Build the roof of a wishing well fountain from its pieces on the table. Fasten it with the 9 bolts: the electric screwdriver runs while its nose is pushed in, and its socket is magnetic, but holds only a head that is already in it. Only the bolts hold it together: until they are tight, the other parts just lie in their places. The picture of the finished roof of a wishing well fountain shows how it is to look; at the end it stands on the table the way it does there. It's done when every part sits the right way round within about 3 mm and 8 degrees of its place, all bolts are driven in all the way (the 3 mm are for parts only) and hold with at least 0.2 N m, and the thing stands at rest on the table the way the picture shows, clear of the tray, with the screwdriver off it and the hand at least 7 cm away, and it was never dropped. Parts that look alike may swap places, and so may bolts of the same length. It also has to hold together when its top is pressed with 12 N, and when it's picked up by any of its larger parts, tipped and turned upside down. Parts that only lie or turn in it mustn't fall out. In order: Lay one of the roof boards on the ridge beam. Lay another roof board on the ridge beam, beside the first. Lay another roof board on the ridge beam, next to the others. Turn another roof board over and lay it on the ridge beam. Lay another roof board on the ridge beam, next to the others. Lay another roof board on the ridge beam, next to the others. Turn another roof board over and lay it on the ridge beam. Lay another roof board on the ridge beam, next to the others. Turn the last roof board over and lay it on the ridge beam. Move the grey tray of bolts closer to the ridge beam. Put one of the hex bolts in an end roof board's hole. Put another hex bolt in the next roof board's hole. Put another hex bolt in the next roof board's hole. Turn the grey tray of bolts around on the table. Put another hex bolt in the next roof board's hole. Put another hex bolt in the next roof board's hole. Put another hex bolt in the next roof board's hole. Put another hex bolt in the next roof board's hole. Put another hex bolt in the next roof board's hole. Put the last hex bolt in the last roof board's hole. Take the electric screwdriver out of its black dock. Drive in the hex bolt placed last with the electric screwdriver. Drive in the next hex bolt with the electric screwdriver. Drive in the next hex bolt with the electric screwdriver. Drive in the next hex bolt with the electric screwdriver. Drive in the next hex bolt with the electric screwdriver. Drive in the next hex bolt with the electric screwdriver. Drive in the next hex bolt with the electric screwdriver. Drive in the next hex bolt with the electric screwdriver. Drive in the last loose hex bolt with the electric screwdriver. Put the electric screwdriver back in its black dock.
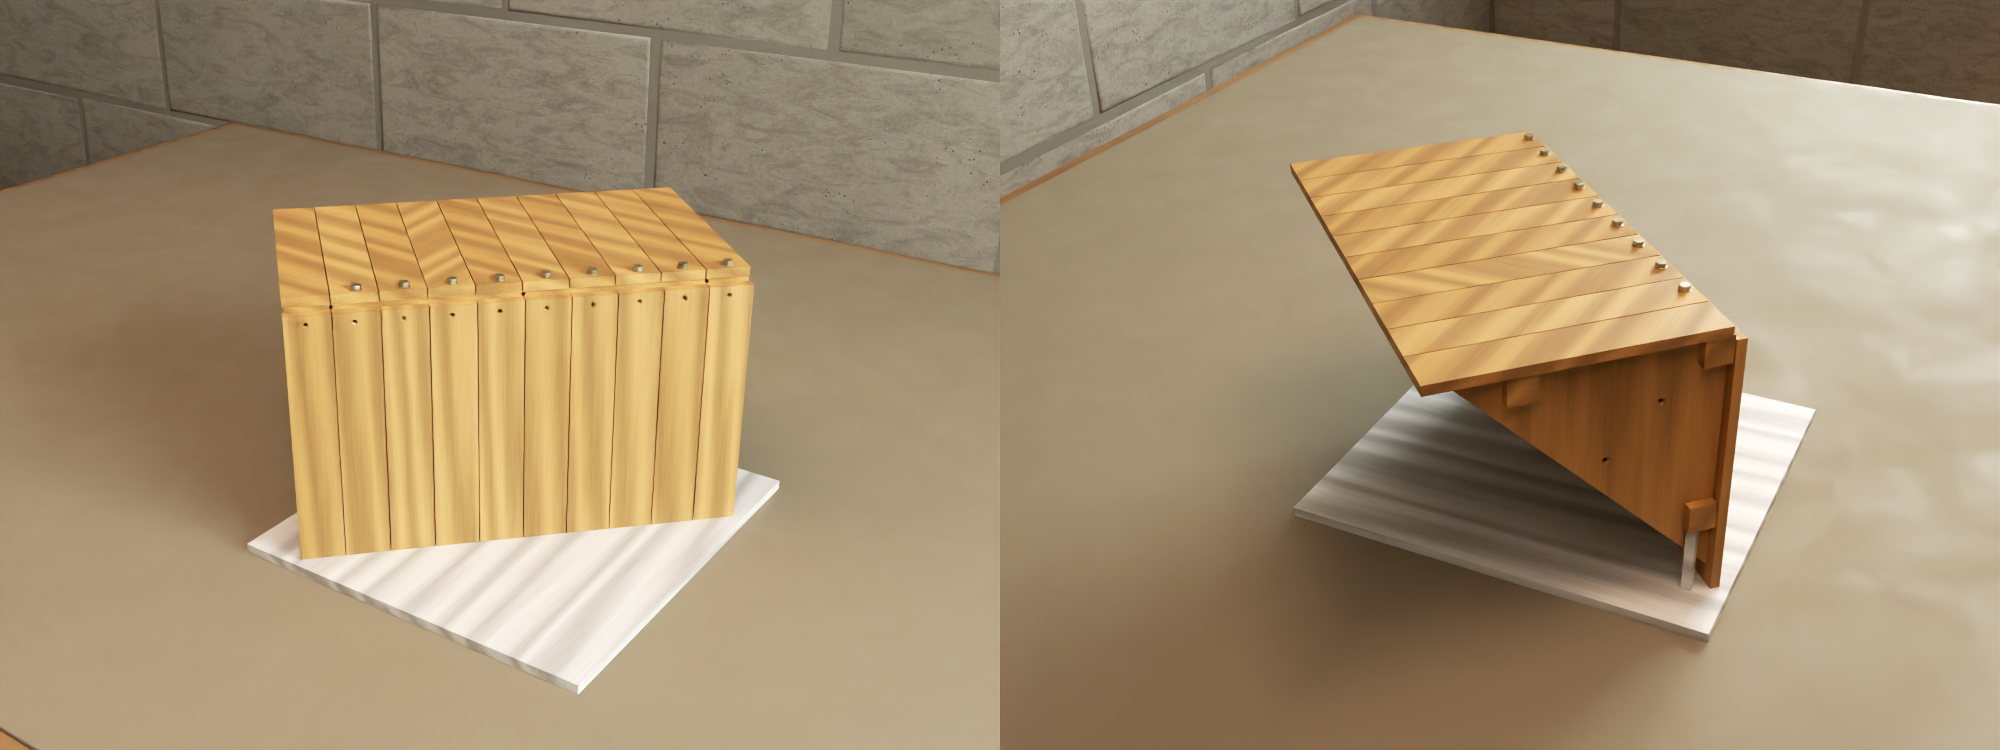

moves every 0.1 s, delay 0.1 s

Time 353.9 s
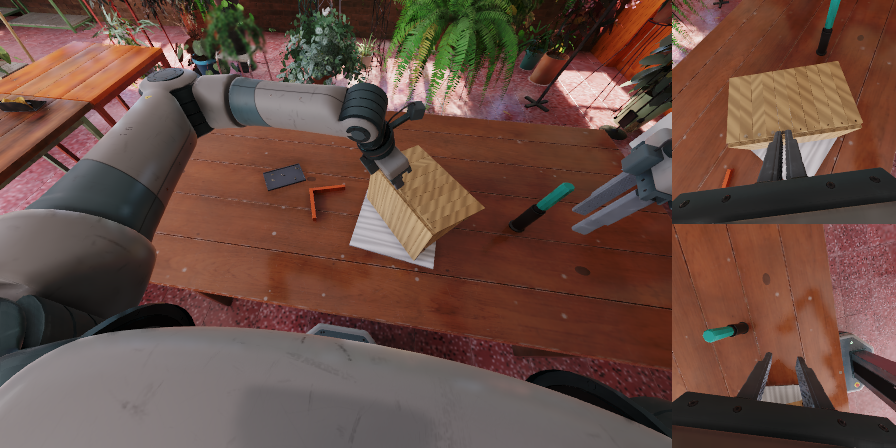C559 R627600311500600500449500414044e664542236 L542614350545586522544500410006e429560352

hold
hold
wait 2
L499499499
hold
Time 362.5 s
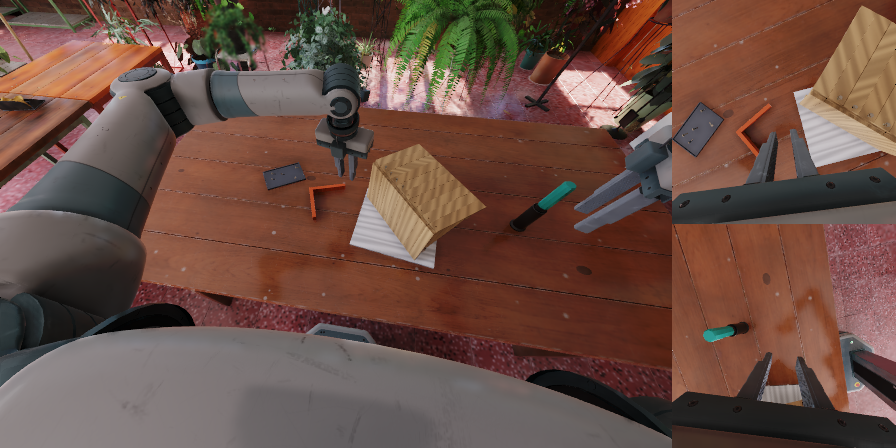C559 R627599311500600500449500414044e664542236 L506623369507599515593499463024e417558350

L455515518481462504500
L458516517481462501500
L461515518481462499500
L462513519482462496500
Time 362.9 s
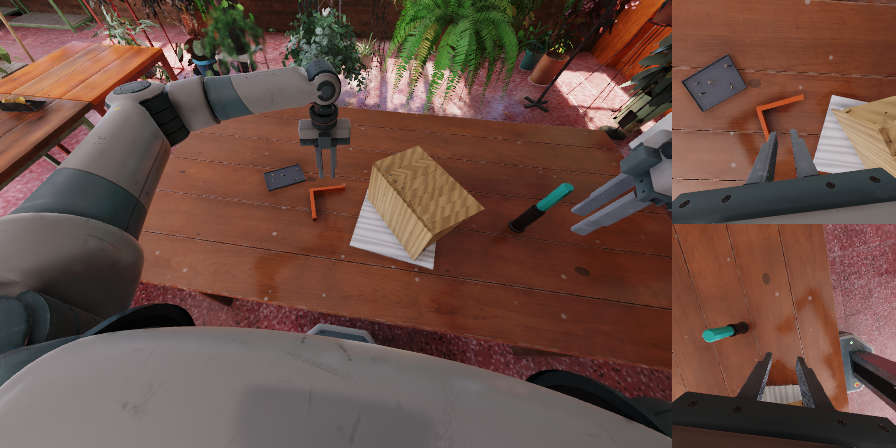C559 R627601311500600500449500414044e664542235 L491630375501600493600499508024e412563349

L463513519482462494500
L463514521483462492500
L464515522484462490500
L463516524485462489500e472518485
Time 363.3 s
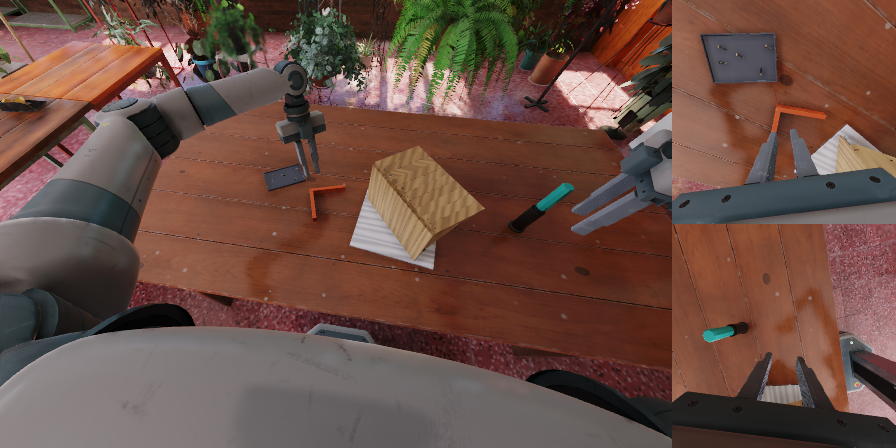C559 R627601311500600500449500414044e664542235 L479635382516595475586500551024e404568345

L462517526487462487500
L460519529488462485500
L459520531490463484500
L458522532493465484500
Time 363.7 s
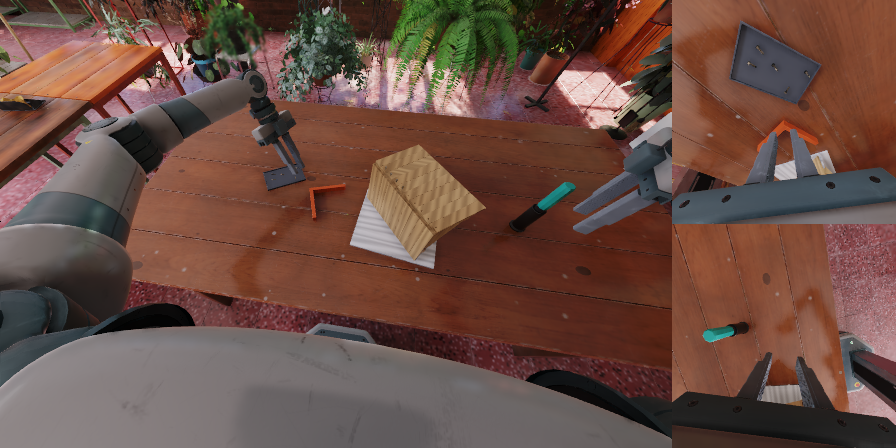C559 R627600311500600500449500414044e664542235 L466641392542586472555500584024e394574339

L460523531495469486500
L464524527497475489500
L471522522498482492500
L479521514500490495500
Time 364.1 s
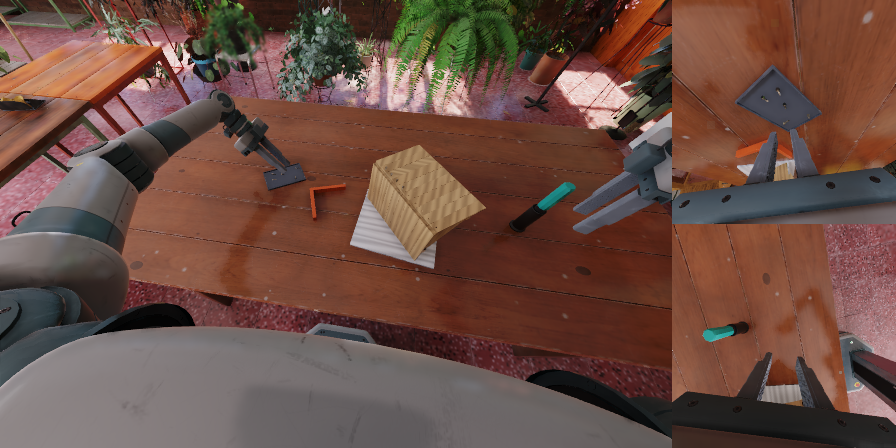C559 R627599311500600500449500414044e664542235 L452650404564575486520501598024e386584332

L487517508e507506501
L493511503
hold
hold
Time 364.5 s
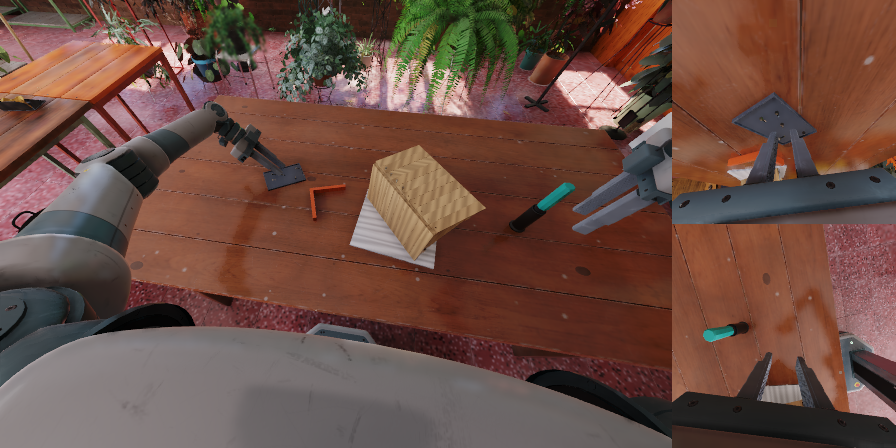C559 R627600311500600500449500414044e664542235 L449655406566574489517500599024e387586332

hold
hold
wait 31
L500500499500499500488
L500502499500498500500
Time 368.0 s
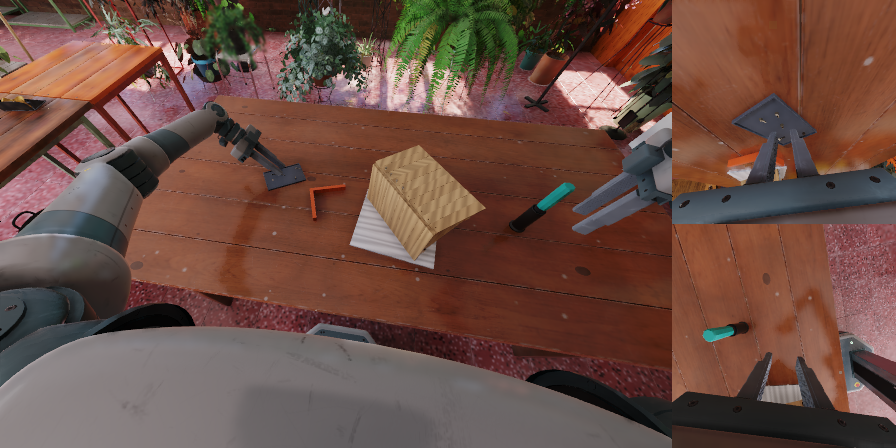C559 R627600311500600500449500414044e664542235 L449655406566574489517500599024e387586332

L500503499500497500500
L500504498500497500500
L501504498500497500500
L500505498
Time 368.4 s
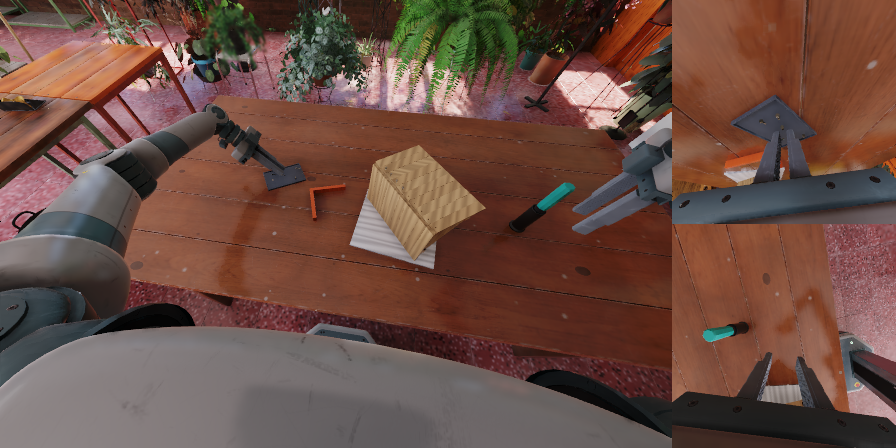C559 R627600311500600500449500414044e664542235 L449656406566574491514500599012e386586331

L500504499
L500504500
L500503499
L500502499
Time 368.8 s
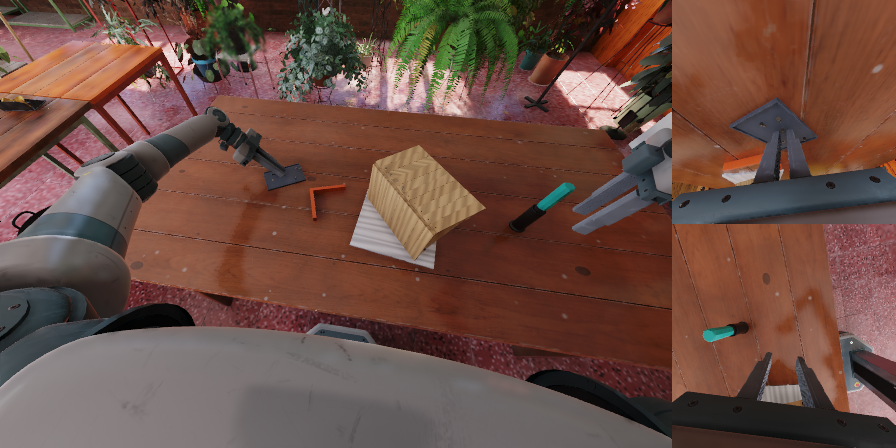C559 R627600311500600500449500414044e664542235 L449658406567574492512500599012e386587331

L499501499
L499501499
L500501499
L500502499
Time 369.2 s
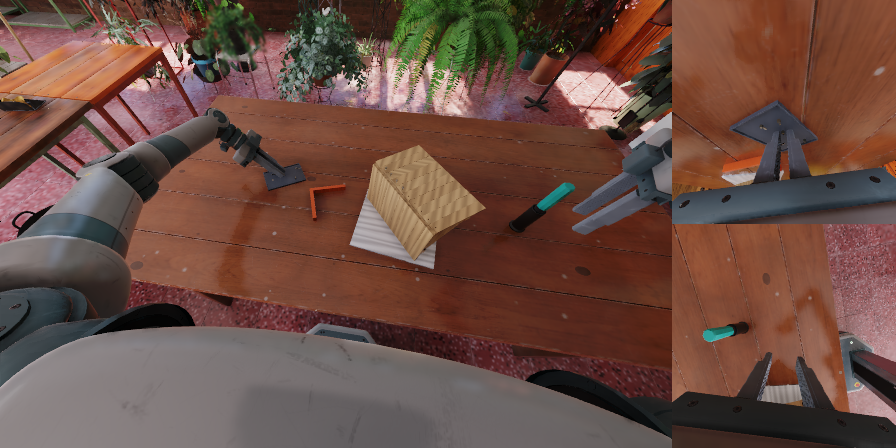C559 R627600311500600500449500414044e664542235 L449659406567574492512500599012e386588331

hold
L500499499
hold
hold
hold
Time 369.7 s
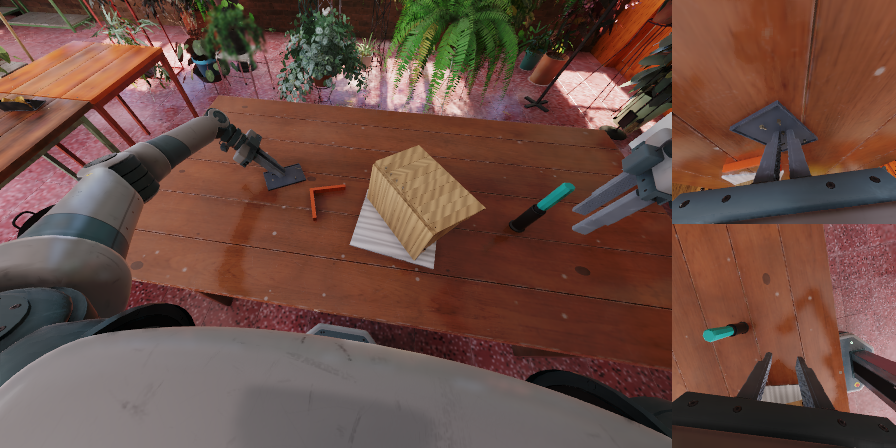C559 R627600311500600500449500414044e664542235 L449659406567574492512500599012e386588331

hold
hold
L500499499500500500488
hold
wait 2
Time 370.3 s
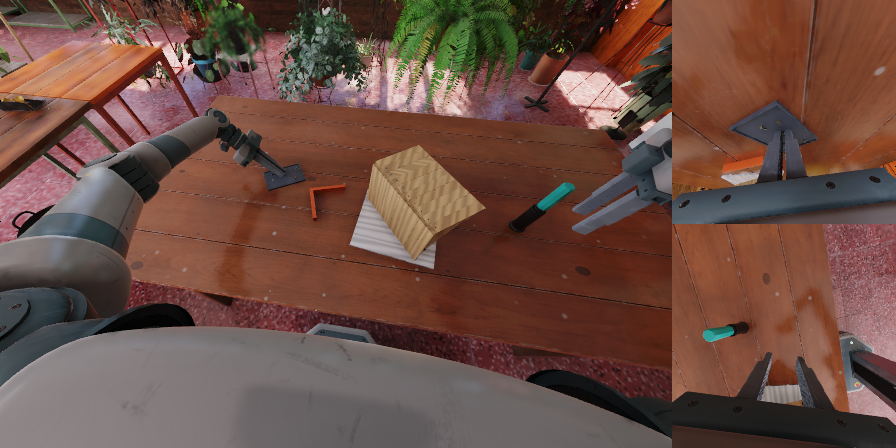C559 R627600311500600500449500414044e664542235 L449659406566574492512500599006e386588331

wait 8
L500498498
L504490496
L509480492501501500500
L519470485504506502500
L529465478507512504500
